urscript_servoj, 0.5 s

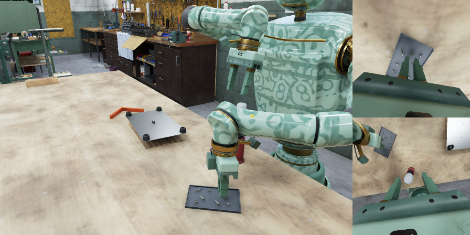R joints 123 8 -88 111 132 -110 137, 401 31 1020, 24 0 -97, 3 -100 1, 55. L joints 78 32 -73 82 105 -111 57, 570 189 795, 0 0 -100, 44 90 0, 12. Torso joints 239. Base. Camera 958 655 1251, -44 -82 -37, -88 48 -2
servoj([2.1413, 0.1420, -1.5416, 1.9460, 2.3088, -1.9151, 2.3921]) # right
rq_move(127) # right
servoj([1.3622, 0.5533, -1.2741, 1.4373, 1.8349, -1.9297, 0.9974]) # left
rq_move(227) # left
set_torso([0.239])
set_base([0.000, 0.000, 0.0000])

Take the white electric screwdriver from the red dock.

servoj([2.1387, 0.0900, -1.5480, 1.9364, 2.2790, -1.9028, 2.4555]) # right
servoj([1.3649, 0.5554, -1.2737, 1.4417, 1.8376, -1.9320, 1.0009]) # left
set_torso([0.238])
set_base([0.000, 0.000, 0.0001])
